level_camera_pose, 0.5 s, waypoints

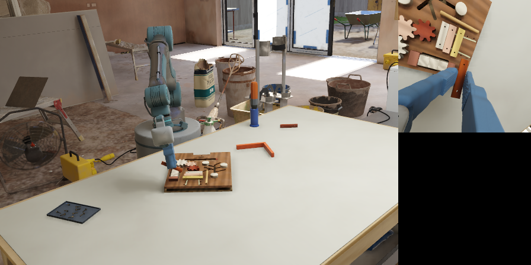R -129 617 1399, 14 96 -23, 1 -23 -97, 16. Base. Camera 713, -2 34 94, 100 5 0
R468654600514596477501477403016 B500500500

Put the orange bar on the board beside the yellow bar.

R483661594548584473496472404012
